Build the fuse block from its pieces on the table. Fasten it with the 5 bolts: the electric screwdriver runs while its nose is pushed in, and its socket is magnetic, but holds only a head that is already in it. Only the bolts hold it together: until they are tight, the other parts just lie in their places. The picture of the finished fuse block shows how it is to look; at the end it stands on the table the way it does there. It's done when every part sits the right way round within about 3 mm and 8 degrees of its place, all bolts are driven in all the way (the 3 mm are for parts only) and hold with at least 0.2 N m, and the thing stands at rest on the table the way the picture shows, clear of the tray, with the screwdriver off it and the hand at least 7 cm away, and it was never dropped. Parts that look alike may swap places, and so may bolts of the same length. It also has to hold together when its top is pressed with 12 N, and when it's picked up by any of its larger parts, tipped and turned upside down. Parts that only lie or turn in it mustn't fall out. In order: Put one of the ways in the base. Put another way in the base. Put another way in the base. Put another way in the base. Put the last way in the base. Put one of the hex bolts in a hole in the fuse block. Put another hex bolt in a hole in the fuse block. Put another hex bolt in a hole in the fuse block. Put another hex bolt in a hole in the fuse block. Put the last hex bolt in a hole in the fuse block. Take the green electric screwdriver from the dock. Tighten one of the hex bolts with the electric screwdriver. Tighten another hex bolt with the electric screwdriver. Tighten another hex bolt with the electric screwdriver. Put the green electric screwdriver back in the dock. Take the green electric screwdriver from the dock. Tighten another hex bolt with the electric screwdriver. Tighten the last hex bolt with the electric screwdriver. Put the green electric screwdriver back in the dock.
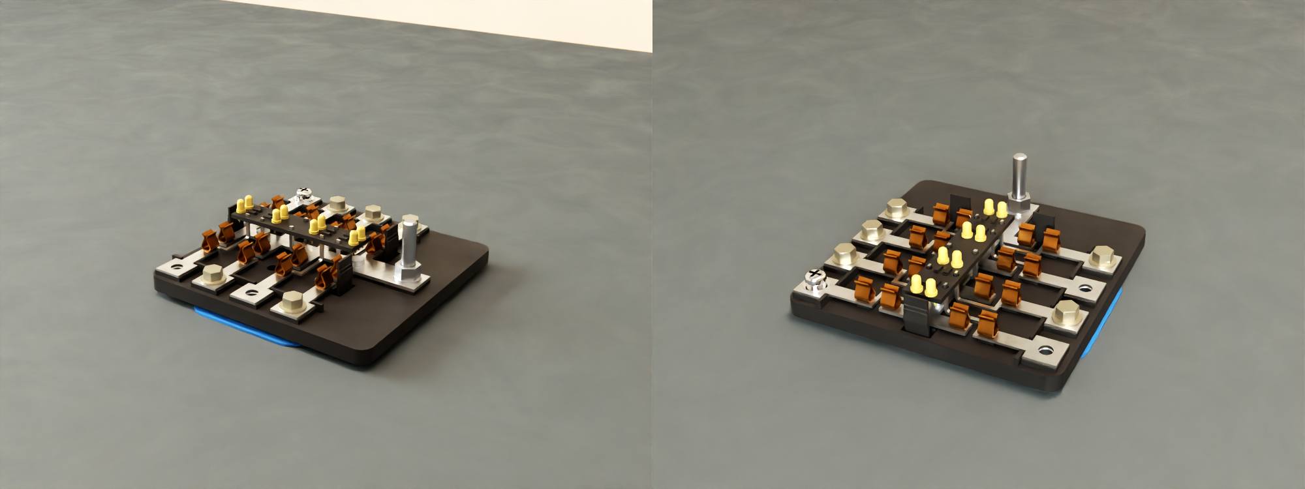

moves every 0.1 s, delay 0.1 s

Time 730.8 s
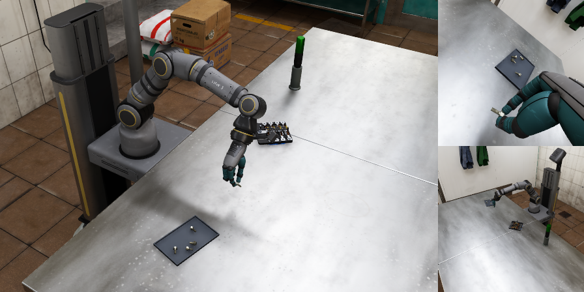C538 R516720498511599495432504427000t512529604i513547606m506537560e466666571

R500500500 B500571500
B500567500
B500562500
B500555500
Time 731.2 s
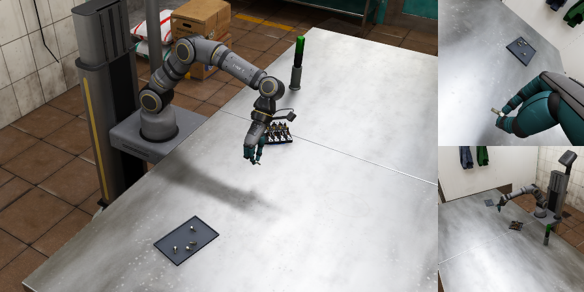C538 R530720521511599495432504427000t512529604i513547606m506537560e480666594

B500546501
B500536501
Rt501501500 B500525500
B500513500
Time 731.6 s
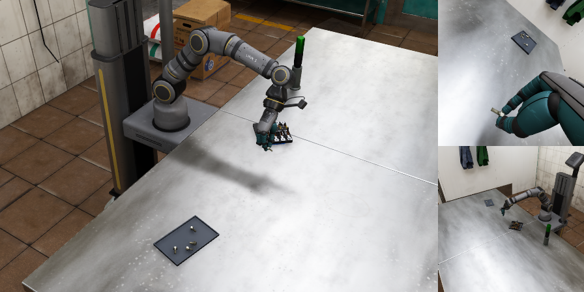C538 R539720535511599495432504427000t512529604i513547606m506537560e488666607

hold
hold
Rt500503499i500498499
hold
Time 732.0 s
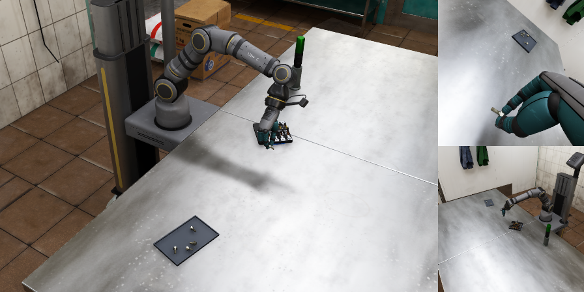C538 R539720535511599495432504427001t513529605i513547606m506537560e489666608

hold
Rt500502500
hold
hold
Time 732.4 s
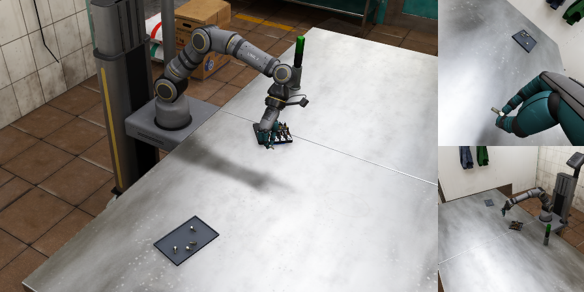C538 R539720535511599495432504427000t513529604i513547605m506537560e489666608

hold
hold
Rt500502499
hold
hold
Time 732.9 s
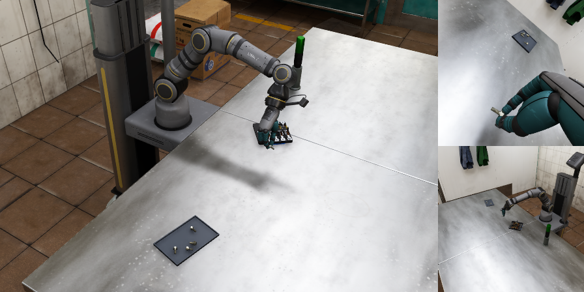C538 R539720535511599495432504427000t513529605i513547605m506537560e489666608

Ri500498500
hold
hold
hold
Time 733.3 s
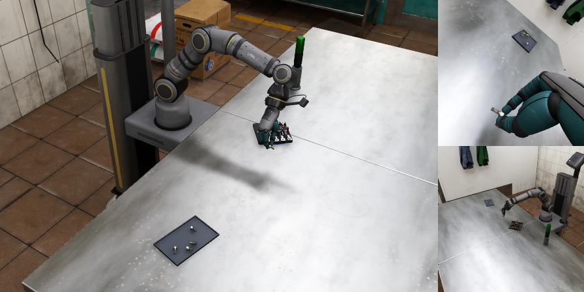C538 R539720535511599495432504427000t513529604i513547606m506537560e489666608

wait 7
R500499501501498501500
R501497504502495503500
R503496509503490506500
R505497513504485508500
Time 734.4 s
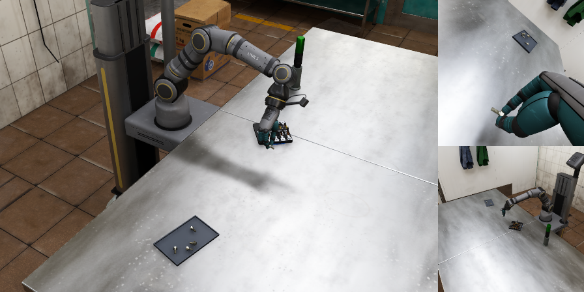C538 R539720536510599496433504426000t513529604i513547606m506537560e489666608

R506498516505482510500
R506499517506480511500
R507499517506480512500
R507500517506480512500
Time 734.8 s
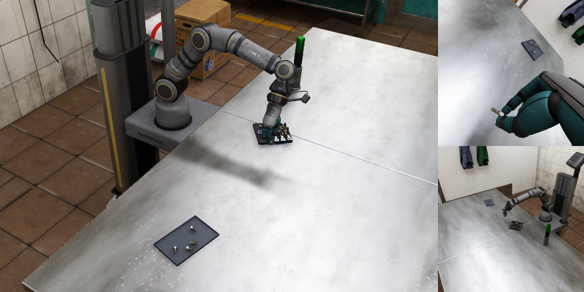C538 R540719541498600503450502413000t513529604i513547606m506537560e488665610

R507501518505480512500
R506500518505480512500
R506500518504480512500
R506500518503480513500
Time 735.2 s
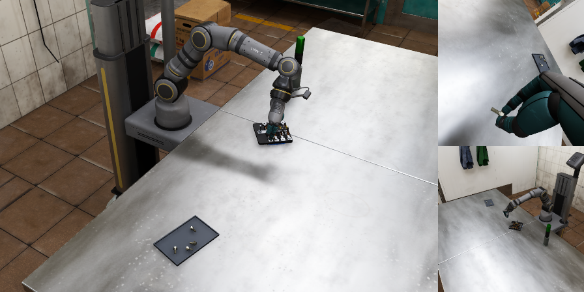C538 R542719546485599506468501405000t513529604i513547606m506537560e488665611

R506501518502480513500
R506501518501480513500
R507501519501480513500
R507500519500480513500
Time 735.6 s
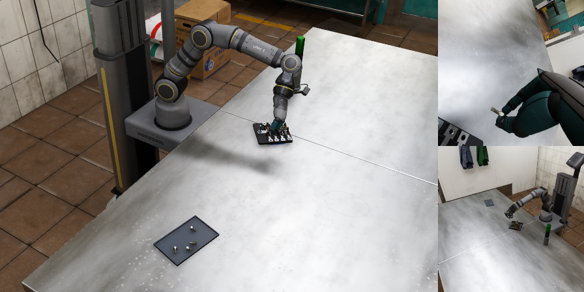C538 R544719553468595503493501400000t513529604i513547606m506537560e488664614

R507500519500480513500
R507500520499480513500
R506500520498481512500
R506500520497481512500
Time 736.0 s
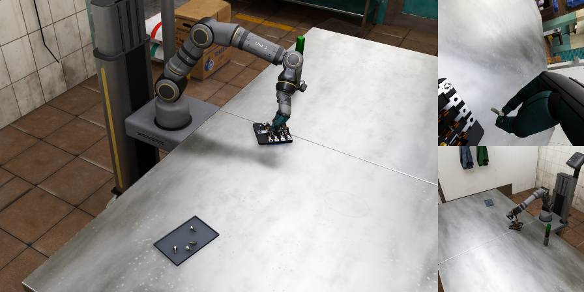C538 R546719559455589493516501401000t513529604i513547606m506537560e487663617

R506500520496480512500
R506501520496480512500
R505501520495480512500
R505501520494480512500
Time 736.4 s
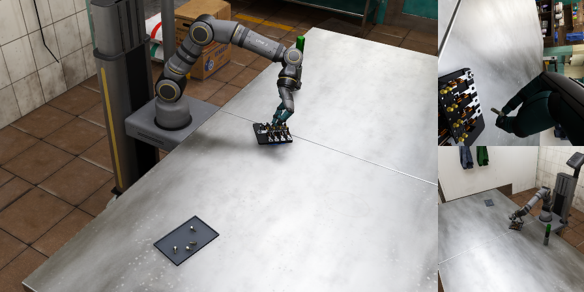C538 R547719565446581478537500407000t513529604i513547606m506537560e486662620

R505501520494480511500
R505501520493480511500
R505501520493480510500
R505501520492480510500
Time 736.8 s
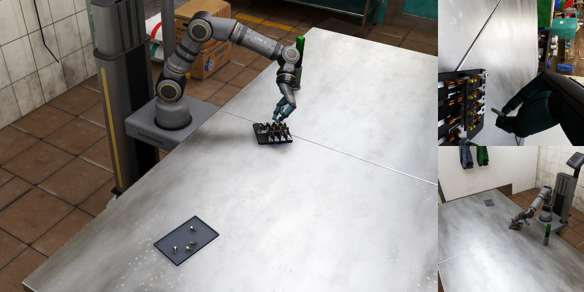C538 R549719571444572460557499418000t513529604i513547606m506537560e483661623

R504501520491480509500
R504501520491480509500
R503501520490481508500
R503501520490481508500
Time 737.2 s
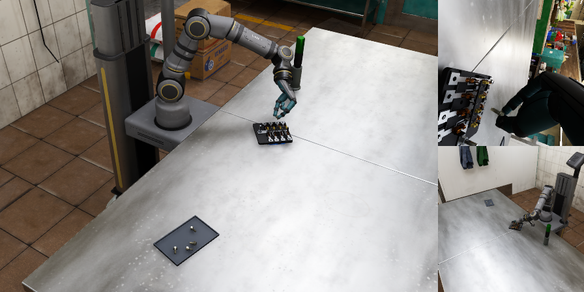C538 R551719578448561441574499433000t513529604i513547606m506537560e480659625

R503502519490481508500
R503502519490480508500
R503504516491483507500
R502507513493486505500
